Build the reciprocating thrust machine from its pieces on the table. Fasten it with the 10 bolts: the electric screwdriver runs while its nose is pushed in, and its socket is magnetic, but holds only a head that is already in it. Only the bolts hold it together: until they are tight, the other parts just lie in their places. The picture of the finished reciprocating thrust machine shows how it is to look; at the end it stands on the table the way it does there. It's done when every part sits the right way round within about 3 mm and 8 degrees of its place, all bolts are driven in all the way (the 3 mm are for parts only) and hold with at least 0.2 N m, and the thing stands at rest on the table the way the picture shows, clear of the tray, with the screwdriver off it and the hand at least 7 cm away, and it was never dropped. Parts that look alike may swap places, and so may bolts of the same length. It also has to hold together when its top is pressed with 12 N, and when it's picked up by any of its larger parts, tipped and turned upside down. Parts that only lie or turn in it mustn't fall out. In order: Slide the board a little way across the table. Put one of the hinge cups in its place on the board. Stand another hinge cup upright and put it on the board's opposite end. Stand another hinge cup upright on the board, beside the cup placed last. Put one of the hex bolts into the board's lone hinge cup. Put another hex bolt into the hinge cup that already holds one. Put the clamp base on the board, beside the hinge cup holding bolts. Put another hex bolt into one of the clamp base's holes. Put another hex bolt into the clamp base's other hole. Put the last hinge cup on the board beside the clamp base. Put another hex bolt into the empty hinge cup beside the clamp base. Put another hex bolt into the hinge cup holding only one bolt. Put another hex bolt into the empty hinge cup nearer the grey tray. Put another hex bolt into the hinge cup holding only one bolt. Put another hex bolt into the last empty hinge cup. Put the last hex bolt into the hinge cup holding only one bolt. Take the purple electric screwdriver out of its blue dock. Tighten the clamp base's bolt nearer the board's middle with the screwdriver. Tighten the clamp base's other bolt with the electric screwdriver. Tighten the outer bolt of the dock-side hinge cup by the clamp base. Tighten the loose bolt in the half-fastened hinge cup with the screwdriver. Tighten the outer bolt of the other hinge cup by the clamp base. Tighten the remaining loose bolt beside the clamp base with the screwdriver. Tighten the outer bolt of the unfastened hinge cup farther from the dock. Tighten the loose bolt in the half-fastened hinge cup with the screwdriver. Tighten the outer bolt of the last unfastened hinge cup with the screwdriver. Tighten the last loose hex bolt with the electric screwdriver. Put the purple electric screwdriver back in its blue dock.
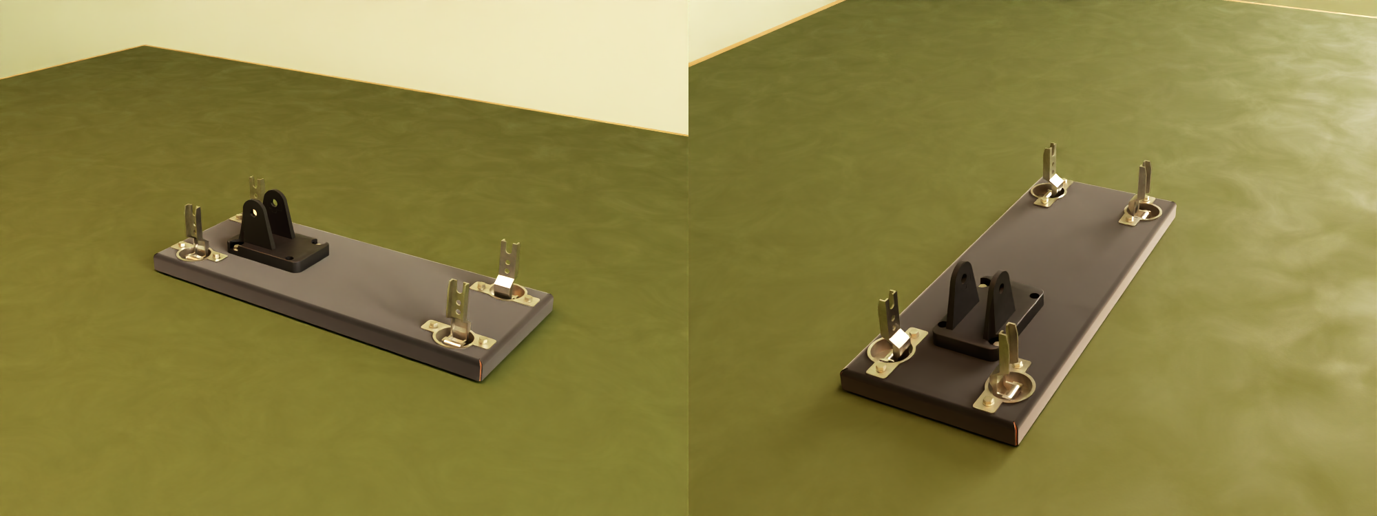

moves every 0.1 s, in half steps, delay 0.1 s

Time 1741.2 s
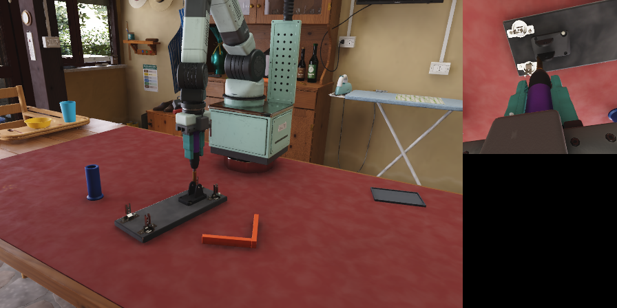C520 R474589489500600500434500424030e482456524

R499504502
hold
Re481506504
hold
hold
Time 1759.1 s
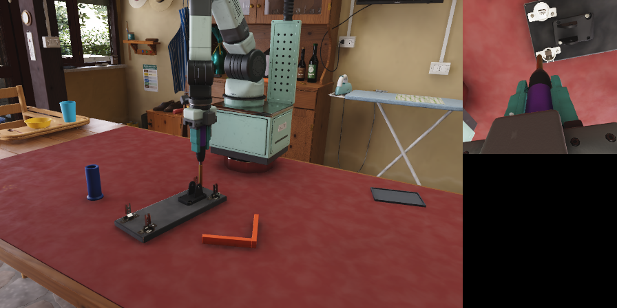C520 R478588502500600501434500425030e482453530

hold
R501496498
hold
R501500498
R500502500
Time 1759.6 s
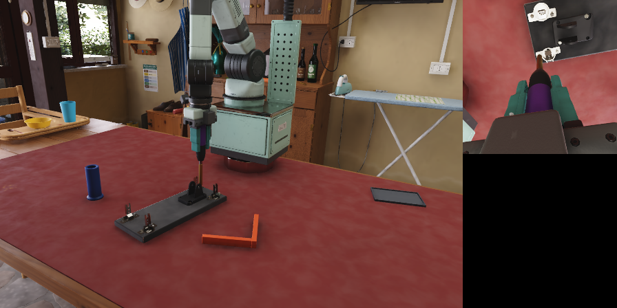C520 R478587502500600501434500425030e482452530

R500504500
hold
hold
hold
hold
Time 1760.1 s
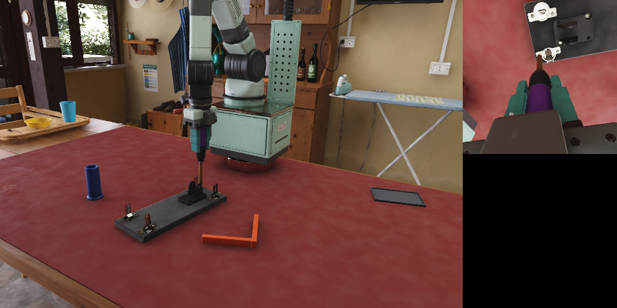C520 R478588502499600501434501425030e482453530

hold
hold
hold
hold
hold
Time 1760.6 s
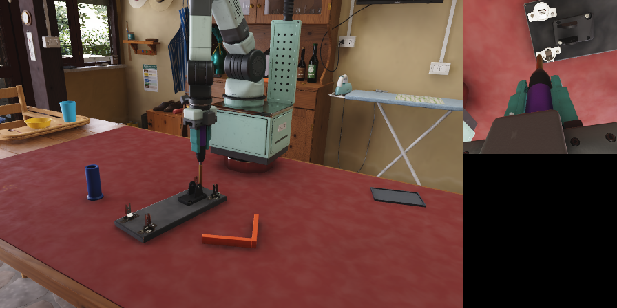C520 R478588502499600501434501425030e482453530

hold
R500504500
hold
hold
R500504500
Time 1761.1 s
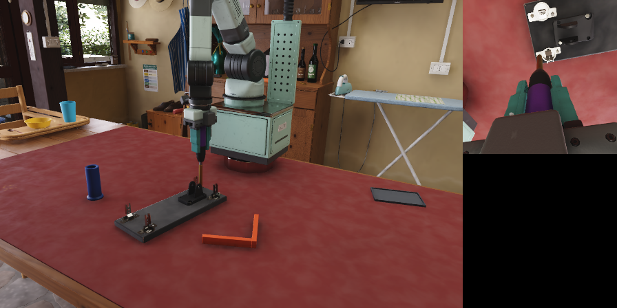C520 R478588502499600501434500425030e482453530

hold
hold
R500504500
hold
hold
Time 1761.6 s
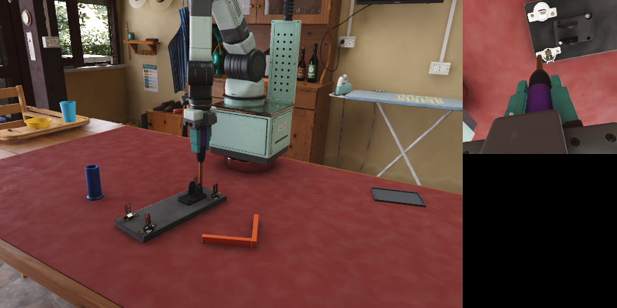C520 R478588502499600501434500425030e483453530

R500506500
hold
R500504500
hold
hold
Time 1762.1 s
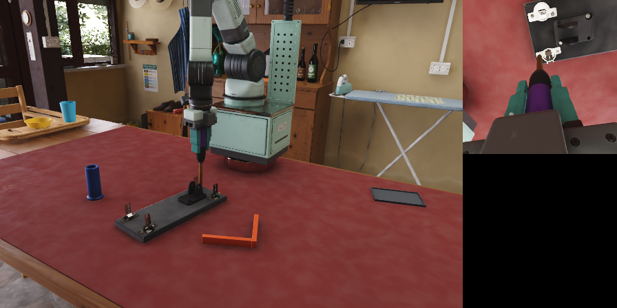C520 R478588502499600501434500425030e483453529

hold
R500506500
hold
hold
hold
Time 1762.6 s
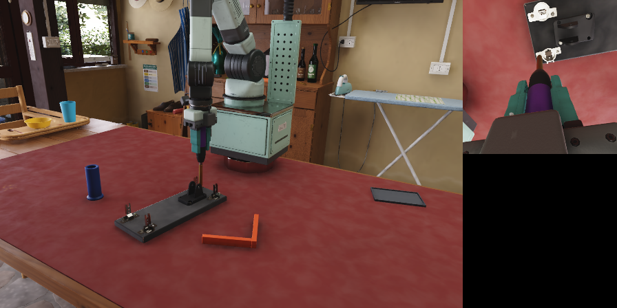C520 R478588502499600501434500425030e483453529

hold
hold
hold
hold
hold
